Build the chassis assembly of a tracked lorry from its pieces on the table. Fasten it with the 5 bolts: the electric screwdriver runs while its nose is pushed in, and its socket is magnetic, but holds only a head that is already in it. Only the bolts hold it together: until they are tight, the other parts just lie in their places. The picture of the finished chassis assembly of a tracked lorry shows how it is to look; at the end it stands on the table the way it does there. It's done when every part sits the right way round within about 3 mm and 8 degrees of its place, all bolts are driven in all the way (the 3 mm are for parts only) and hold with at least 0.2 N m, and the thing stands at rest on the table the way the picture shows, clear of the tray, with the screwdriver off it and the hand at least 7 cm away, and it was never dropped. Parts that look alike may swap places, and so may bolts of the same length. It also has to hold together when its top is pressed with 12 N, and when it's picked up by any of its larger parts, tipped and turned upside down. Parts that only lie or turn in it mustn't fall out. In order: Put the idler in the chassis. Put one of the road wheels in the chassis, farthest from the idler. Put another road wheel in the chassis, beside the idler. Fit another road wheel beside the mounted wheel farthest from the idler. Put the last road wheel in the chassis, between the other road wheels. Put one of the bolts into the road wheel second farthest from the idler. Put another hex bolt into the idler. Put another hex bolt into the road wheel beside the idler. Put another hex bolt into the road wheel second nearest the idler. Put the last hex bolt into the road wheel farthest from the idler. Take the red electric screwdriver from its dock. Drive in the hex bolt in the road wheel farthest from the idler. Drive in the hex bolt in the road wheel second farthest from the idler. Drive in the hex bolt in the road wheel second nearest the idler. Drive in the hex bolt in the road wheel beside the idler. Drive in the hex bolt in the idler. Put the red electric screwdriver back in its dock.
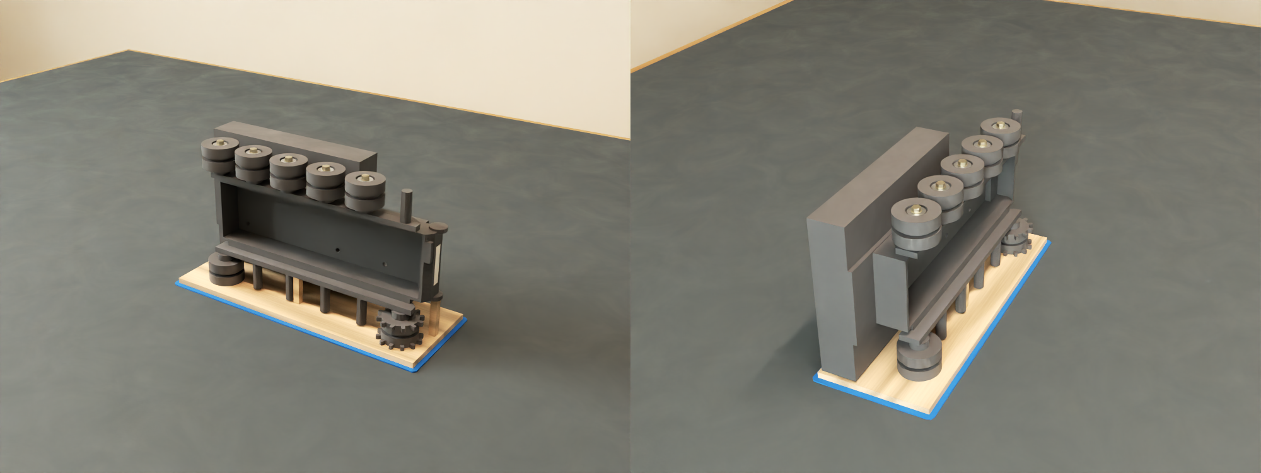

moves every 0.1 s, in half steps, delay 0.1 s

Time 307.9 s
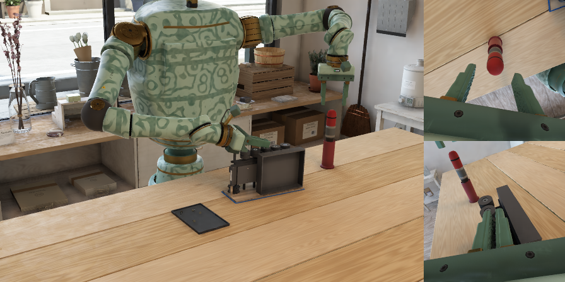C519 R546633631591528531531502405006e424606612 L603615678500600501401500511056e613553749

R496500501
R496500501
R494500503
R491500503
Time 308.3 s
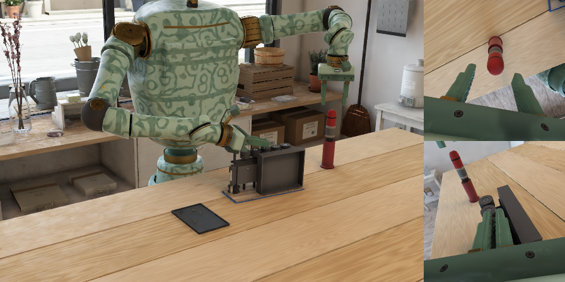C519 R546633631591528531532501405006e424606612 L603615678500600501401500511056e613553749

hold
R496502504
hold
R496500504
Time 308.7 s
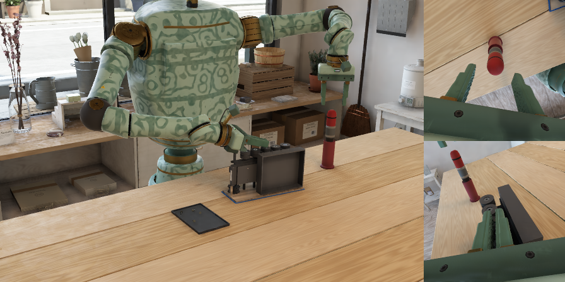C519 R545633632591528531532501405006e424606612 L603615678500600501401500511056e613553749

R497500506
hold
R500500506
hold
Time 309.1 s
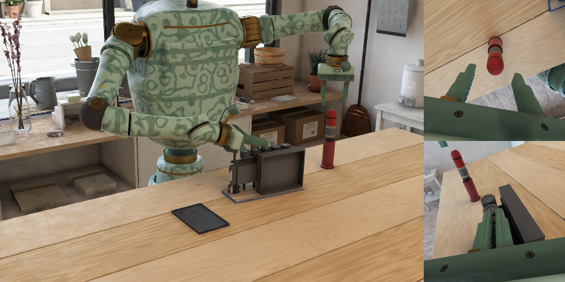C519 R545633632591528531532501405006e424606611 L603615678500600501401500511056e613553749

R504500504
hold
R503500503
hold
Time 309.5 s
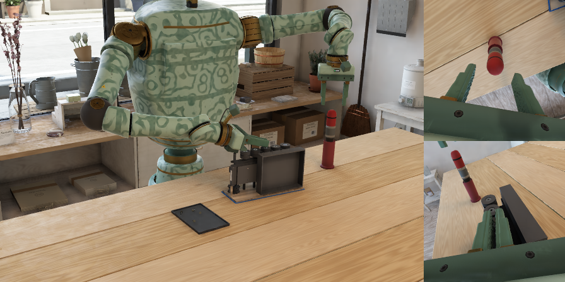C519 R546633633591528531531502405006e424606611 L603615678500600501401500511056e613553749

hold
R500500500
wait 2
R500498503
hold
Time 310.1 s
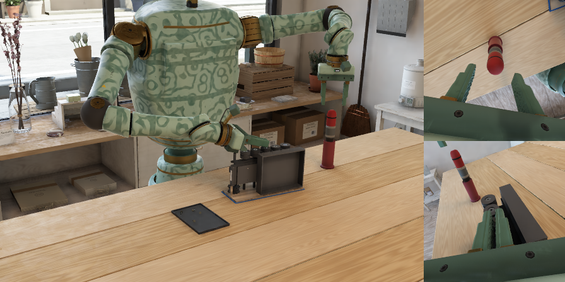C519 R546633633591528530531502405006e424605611 L603615678500600501401500511056e613553749

R500498503500500500500
hold
R503498500
R503500500
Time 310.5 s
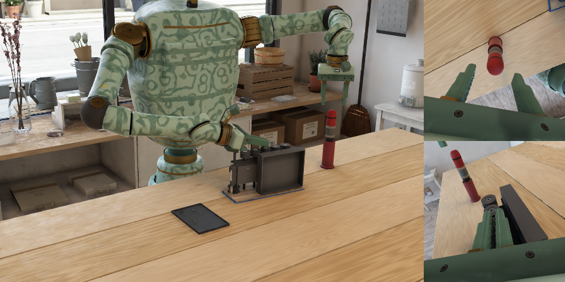C519 R546633633591528530531502405006e424605611 L603615678500600501401500511056e613553749

hold
R500502500
R499502501
R499504501
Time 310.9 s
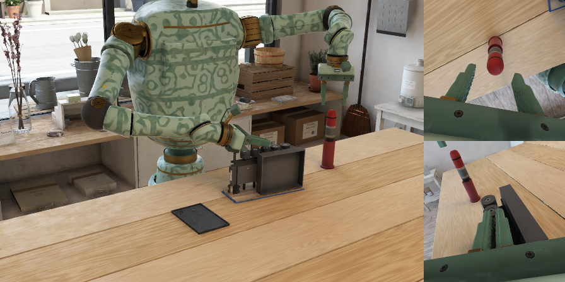C519 R546633633591528530531502405006e425605611 L603615678500600501401500511056e613553749

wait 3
R500502500
hold
R501500499
hold
R504500499
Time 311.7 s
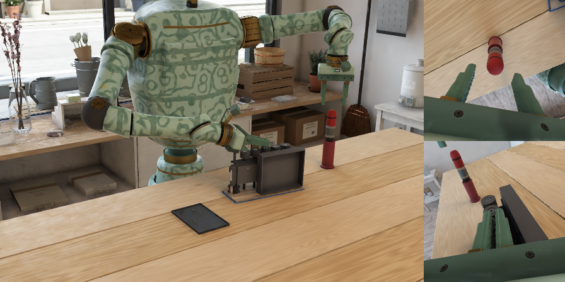C519 R546633633591528530531502405006e425605611 L603615678500600501401500511056e613553749

R504502499
hold
hold
R500500497
hold
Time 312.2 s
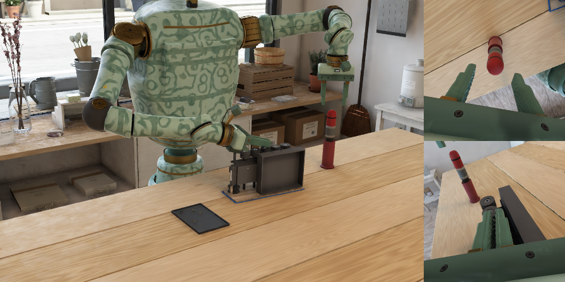C519 R547633632591528530531502405006e426606611 L603615678500600501401500511056e613553749

R501502496
hold
R500502494
R502502490
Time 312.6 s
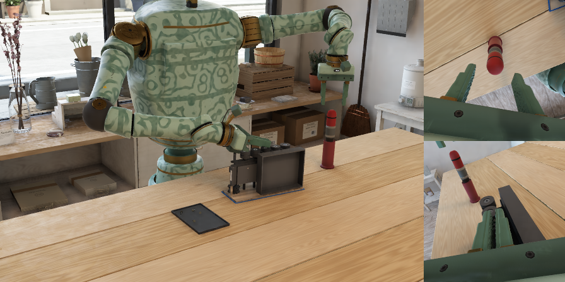C519 R547633632591528531532502405006e426606611 L603615678500600501401500511056e613553749

hold
hold
R500502494
R499502496500500500500
